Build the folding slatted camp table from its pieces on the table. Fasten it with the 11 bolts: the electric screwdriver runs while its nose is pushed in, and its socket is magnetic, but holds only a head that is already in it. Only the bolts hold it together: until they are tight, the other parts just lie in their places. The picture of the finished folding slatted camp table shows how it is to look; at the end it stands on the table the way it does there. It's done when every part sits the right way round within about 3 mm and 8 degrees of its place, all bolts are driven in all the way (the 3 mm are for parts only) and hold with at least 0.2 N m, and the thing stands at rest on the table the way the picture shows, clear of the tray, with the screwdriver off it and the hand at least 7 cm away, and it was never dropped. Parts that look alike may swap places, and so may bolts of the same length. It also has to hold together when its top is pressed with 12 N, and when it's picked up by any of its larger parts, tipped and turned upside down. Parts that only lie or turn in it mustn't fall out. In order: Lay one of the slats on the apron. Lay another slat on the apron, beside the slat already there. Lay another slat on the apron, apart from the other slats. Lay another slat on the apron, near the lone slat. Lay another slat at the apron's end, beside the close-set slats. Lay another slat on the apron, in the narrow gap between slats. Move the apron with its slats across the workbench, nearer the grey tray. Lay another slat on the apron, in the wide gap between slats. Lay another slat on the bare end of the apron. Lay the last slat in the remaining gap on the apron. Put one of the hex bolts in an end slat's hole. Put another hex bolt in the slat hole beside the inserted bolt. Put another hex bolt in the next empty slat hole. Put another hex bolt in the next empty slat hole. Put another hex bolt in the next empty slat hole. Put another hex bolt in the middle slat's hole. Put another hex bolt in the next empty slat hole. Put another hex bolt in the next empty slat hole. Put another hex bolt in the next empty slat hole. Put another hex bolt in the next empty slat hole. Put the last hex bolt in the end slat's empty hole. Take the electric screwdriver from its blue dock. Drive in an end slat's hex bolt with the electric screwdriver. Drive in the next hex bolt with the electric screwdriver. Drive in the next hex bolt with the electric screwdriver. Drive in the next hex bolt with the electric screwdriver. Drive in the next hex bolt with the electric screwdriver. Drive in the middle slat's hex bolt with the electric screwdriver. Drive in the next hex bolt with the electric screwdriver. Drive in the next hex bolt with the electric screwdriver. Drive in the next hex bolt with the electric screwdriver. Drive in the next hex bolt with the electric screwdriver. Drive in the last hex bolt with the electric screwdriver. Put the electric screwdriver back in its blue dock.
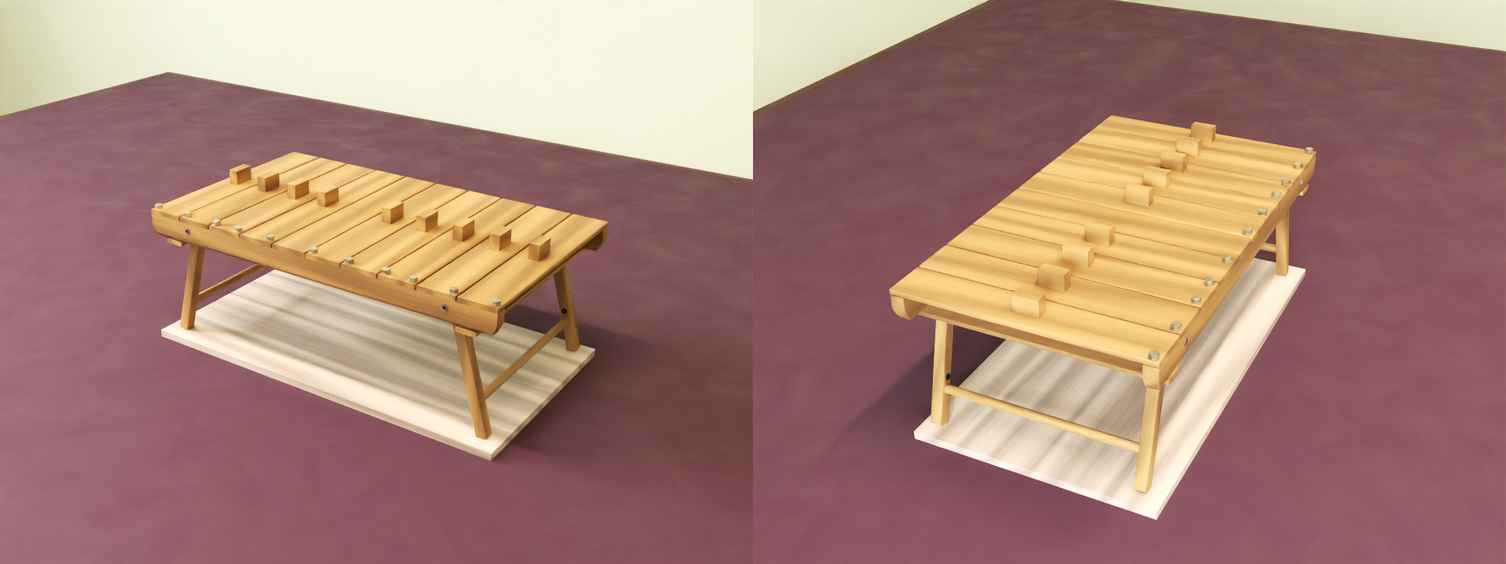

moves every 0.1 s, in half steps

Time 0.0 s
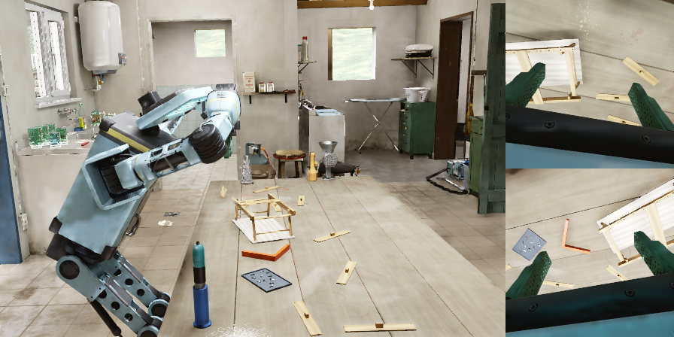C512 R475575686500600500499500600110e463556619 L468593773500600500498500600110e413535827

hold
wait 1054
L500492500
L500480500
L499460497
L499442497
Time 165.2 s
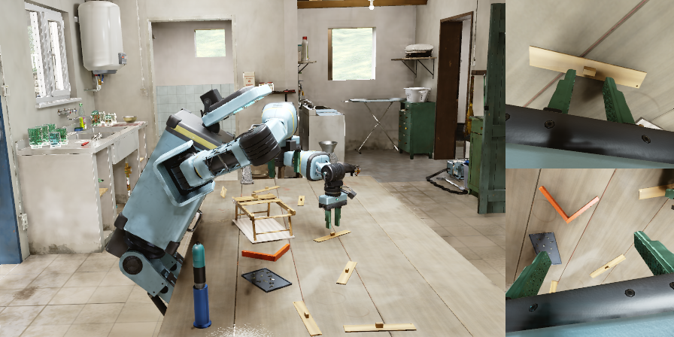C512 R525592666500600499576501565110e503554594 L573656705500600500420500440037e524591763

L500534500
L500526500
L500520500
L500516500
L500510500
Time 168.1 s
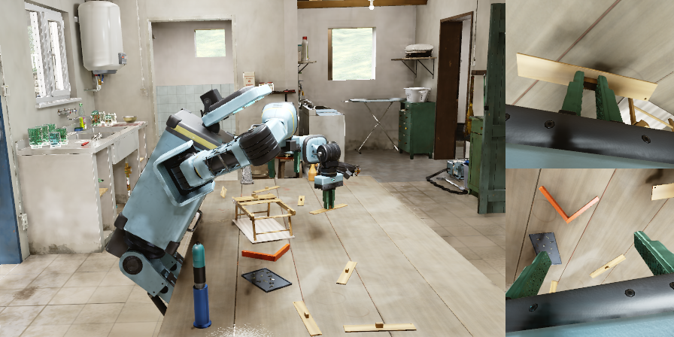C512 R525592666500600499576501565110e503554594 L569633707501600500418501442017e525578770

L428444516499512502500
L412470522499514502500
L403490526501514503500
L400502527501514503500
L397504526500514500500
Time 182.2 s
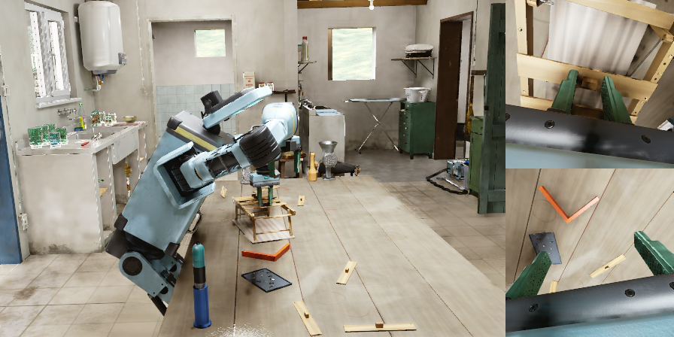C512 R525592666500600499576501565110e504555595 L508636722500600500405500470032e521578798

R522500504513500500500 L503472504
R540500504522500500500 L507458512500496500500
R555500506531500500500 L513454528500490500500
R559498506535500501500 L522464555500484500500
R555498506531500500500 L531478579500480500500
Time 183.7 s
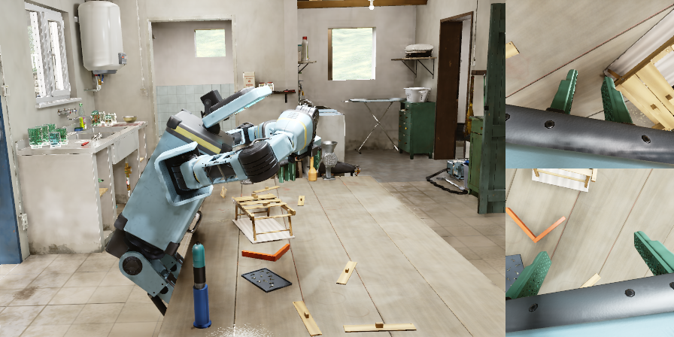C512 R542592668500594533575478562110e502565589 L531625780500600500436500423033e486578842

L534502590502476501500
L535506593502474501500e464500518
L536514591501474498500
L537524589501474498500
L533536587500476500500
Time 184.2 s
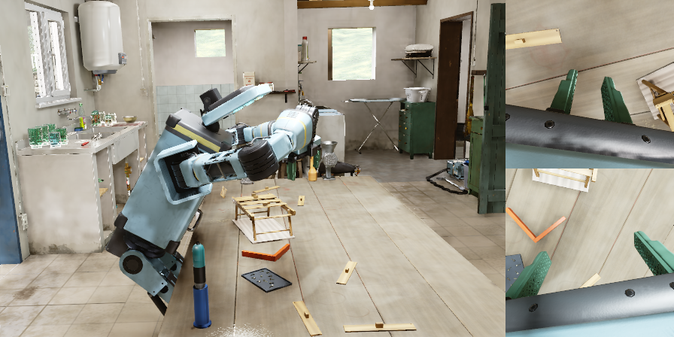C512 R542592668500594533575478562110e502564589 L541628805500600500456500410033e477580847

L534538585500478500500
L534544581503478499500
L533550578503478499500
L533550578501478498500
L531548575501478498500
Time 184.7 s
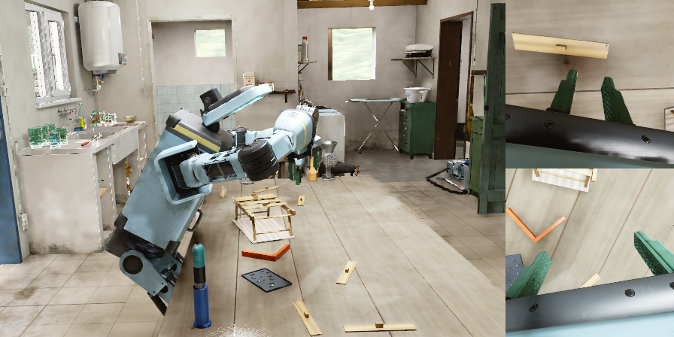C512 R542592668500594533575478562110e502564589 L551640828500600500477500403033e476584847

L524550565500482500500
L518548546500486500500
L510540525
L505528509501498498500
L502512501
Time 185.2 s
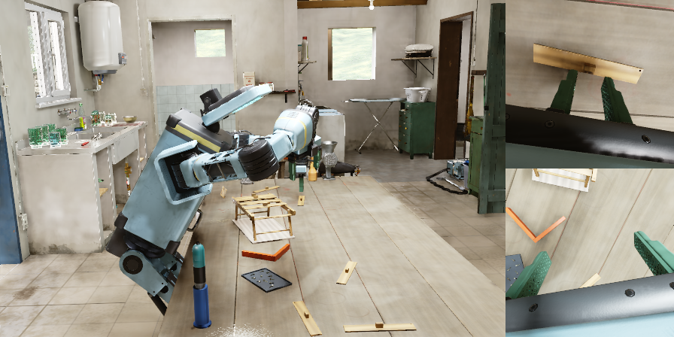C512 R542592668500594533575478562110e502564589 L555652839499600500487500401033e479588846

hold
hold
hold
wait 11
L500506500
L500518500500500500503
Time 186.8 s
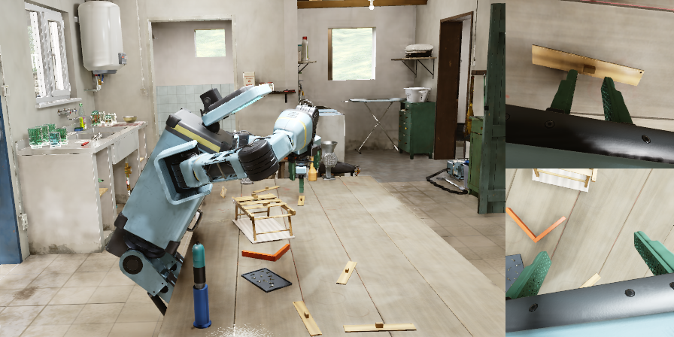C512 R542592668500594533575478562110e502564589 L555653839500600500487500401033e479588846

L500528500
L499534502500502500496
L499532502
L500526500
L501520498
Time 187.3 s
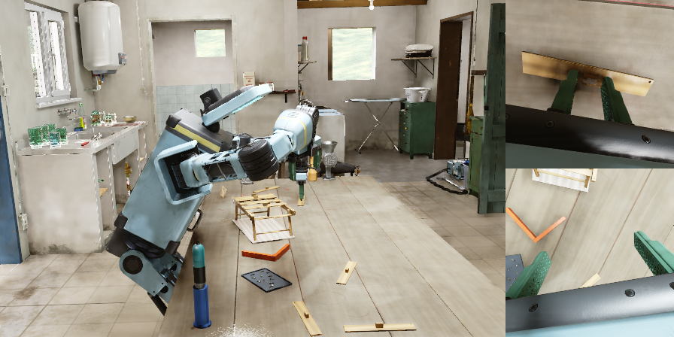C512 R542592668500594533575478562110e502564589 L555661839500600500486500401032e479591845

L498518499
L499512502
hold
L500502500
L500500500500500500468
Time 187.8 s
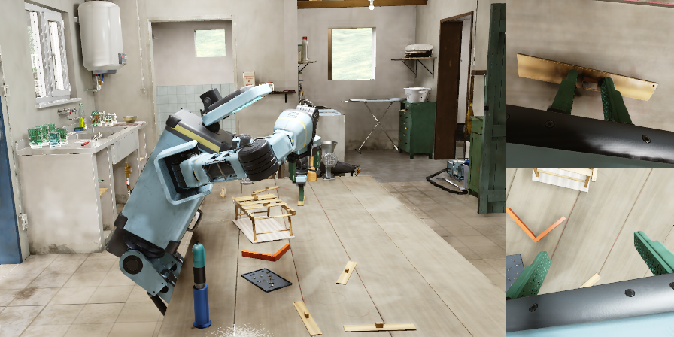C512 R542592668500594533575478562110e502564589 L554664839500600500486500401032e480592845

L500500500
hold
hold
hold
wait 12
L500490500
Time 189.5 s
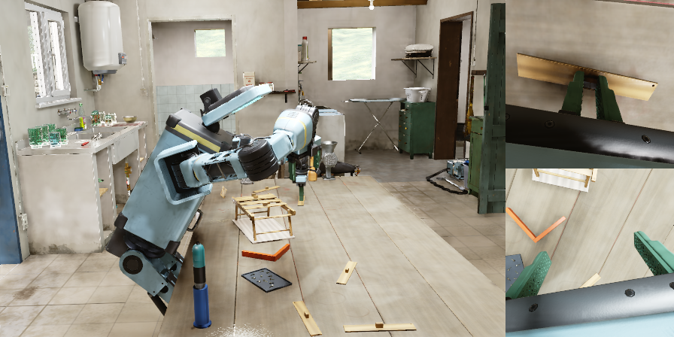C512 R542592668500594533575478562110e502564589 L554663839500600500486500401017e480592845

L499476497
L497456488500502500500
L493440472500506500500
L488434452500512500500
L481436433500516500500
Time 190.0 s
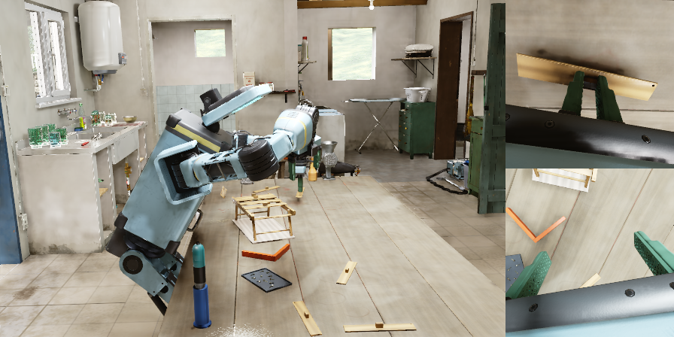C512 R542592668500594533575478562110e502564589 L552649831501600500480501402017e477588847

L477442424499520502500
L475442419499520502500
L476444417499520502500e508480497
L476446417499520502500
L475448414500520500500
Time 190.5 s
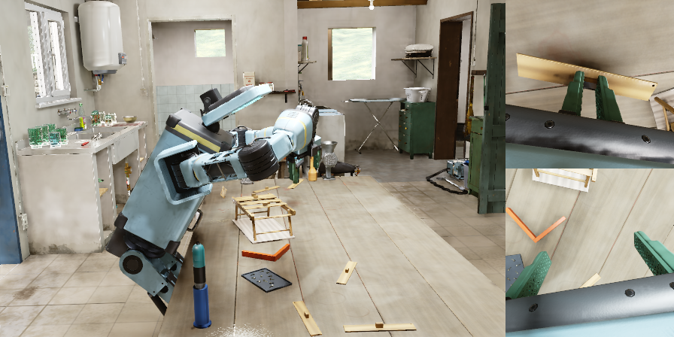C512 R542592668500594533575478562110e502564589 L545633809500600501462501408017e478583847

L474452412500522500500
L470462410499524502500
L466472408499524502500
L466484404499524502500e537488478
L468492400500524500500
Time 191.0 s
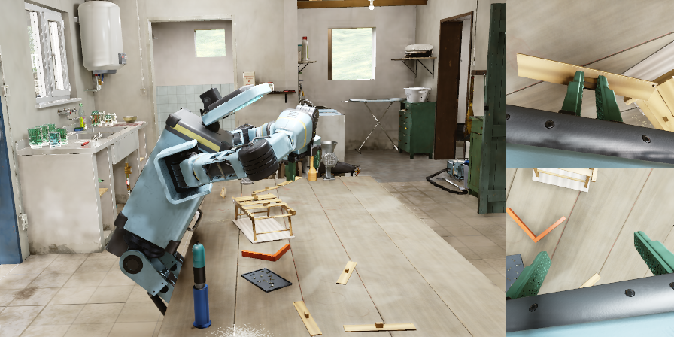C512 R542591668500594533575478562110e502564589 L536625783500600501442501419017e486580842

L470496401500524500500
L468498400499524502500
L470498401497524501500e557492454
Re500504500 L472498402498524499500
L469498403500524500500
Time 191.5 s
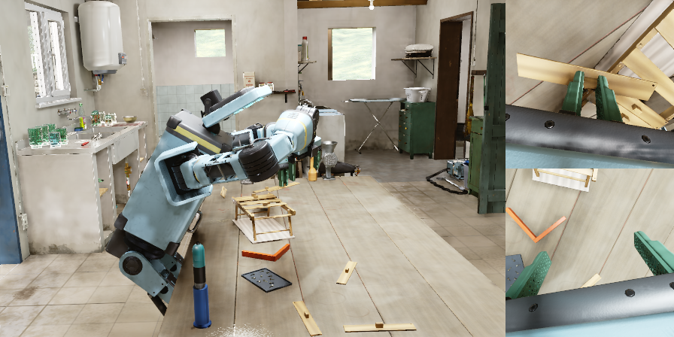C512 R542592668500594533576479562110e502565589 L528625759500600501426501432017e501578830

L470498401500524500500
L469506403499524502500
L470502401497524501500
L468502400498524499500
L466500399500524500500
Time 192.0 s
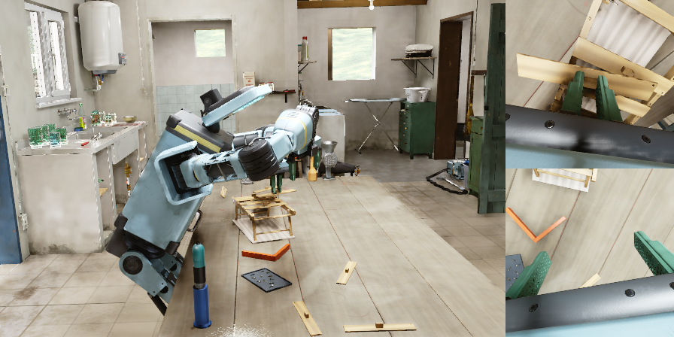C512 R542592668500594533575478562110e502564589 L518625729501600501412501453017e517577807

L470500401500524500500
L473502405500524500500
L479512423498520499500
L484522446498514499500
L492526471
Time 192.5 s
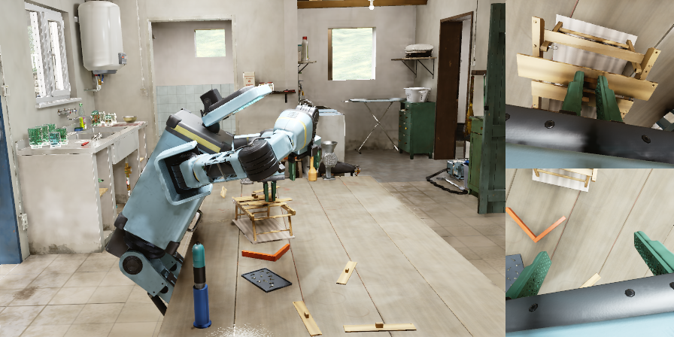C512 R542592668500594533575478562110e502564589 L512628708501600501405501470017e524578784

L499526488499502502500
L501518498
hold
L500500500
hold
L500500500
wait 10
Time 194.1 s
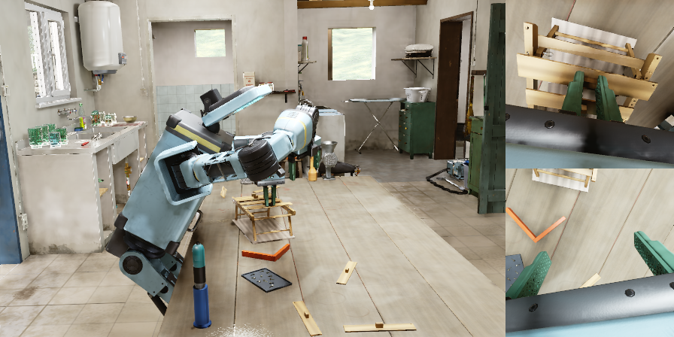C512 R542592668500594533575478562110e502564589 L512631707500600500405500470017e524581783

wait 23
L500508500
L500516500
L502516501
L503512499
L501508498
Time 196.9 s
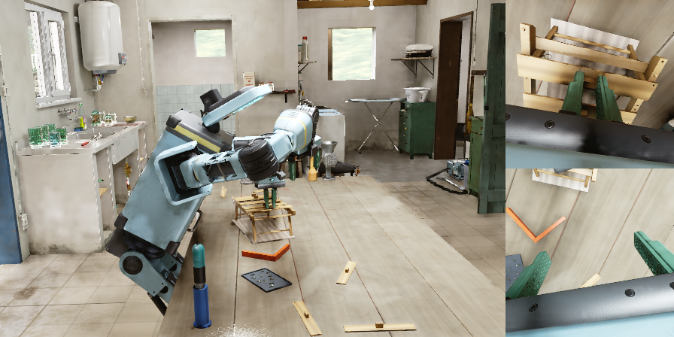C512 R542592668500594533575478562110e502564589 L512634707500600500405500470017e524583783

L500506500
L500506500
hold
L500506500
hold
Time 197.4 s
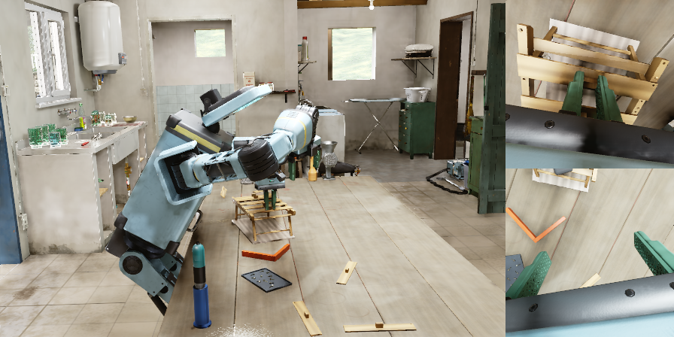C512 R542592668500594533575478562110e502564589 L512636707500600500405500470017e524583783

hold
hold
L503504499
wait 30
L503504499500500500515
L502502501
hold
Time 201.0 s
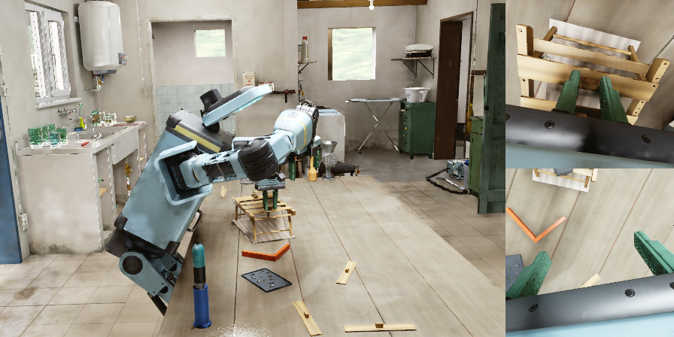C512 R542592668500594533575478562110e502564589 L513636707500600500405500470032e524584783

hold
L498498499
hold
hold
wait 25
R501502498500500500497 L500498500
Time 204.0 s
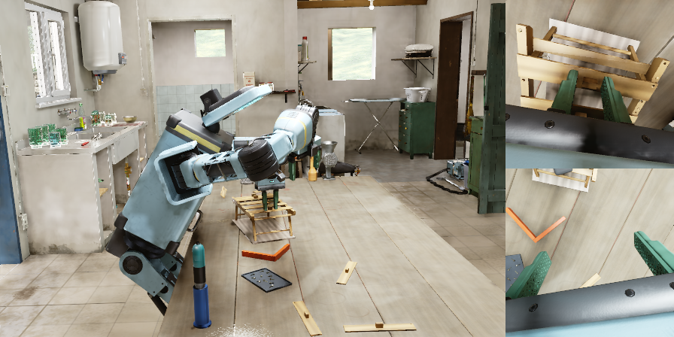C512 R542592668500594533575478562110e502564589 L512636707500600500405500470032e524583783

R503508493500498500507 L500490500
R510520485496496498491 L501476503498500499500
R521540466493492497500 L504460511496500498500
R531558450491488496479 L507450521496500500500
R535566441489484495500 L514454545488500501500e483480567
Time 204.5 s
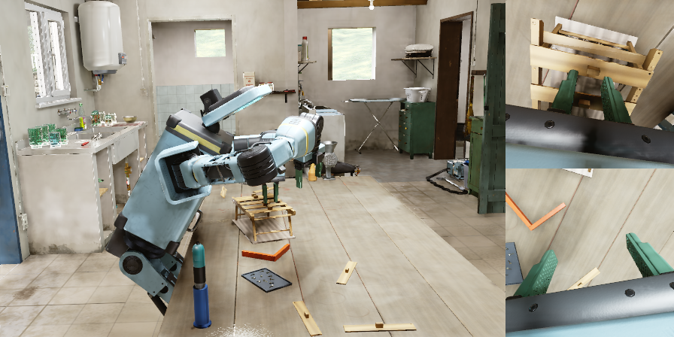C512 R546600661500596529571480567086e501568586 L513628710500600498405500470032e523580787

R540570435487484496490 L522464570484500501500
R540572435487484496500 L524474585480500499500
R537574431487482496488 L524482589479500499500
R538570430487482496500 L525486587480500499500
R539568432487482496490 L525488587479500501500
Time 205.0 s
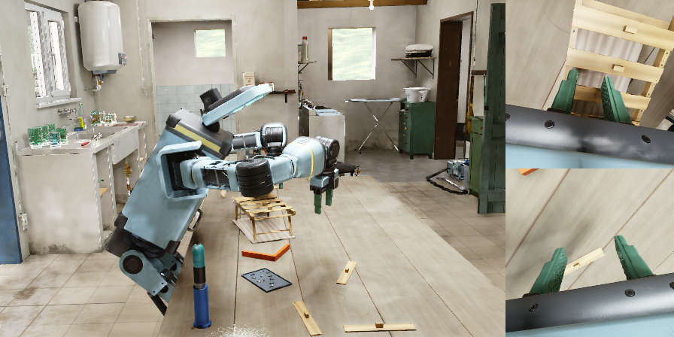C512 R557620642499599517558487580064e499576583 L520621732501598480405495471032e511582818

R540568435487484496500e501516498 L523488582480500499500
R538570434486484498489 L518490573485500499500e429508573
R537568431486482498500e505520504 L511492550488500501500
R538568434487482496492 L508494529493500501500
R530578441487486498500 L503504512497500501500
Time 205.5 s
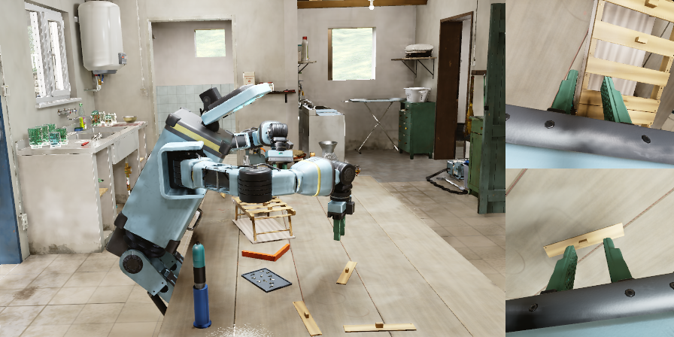C512 R567639624499600504543496590034e500582584 L524618748500594466405490472032e495585836

R526566455491488500500
R514552476494494499500
R506536492
R501518498
hold
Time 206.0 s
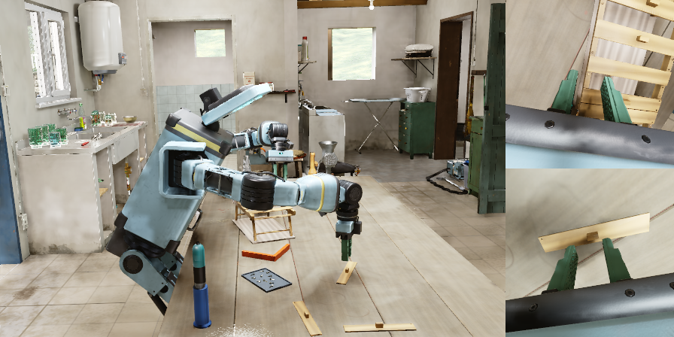C512 R571651617500600500538501592034e501586585 L524618749500594466405490472032e494585836

R499500502500498500500
hold
hold
hold
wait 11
R502508501
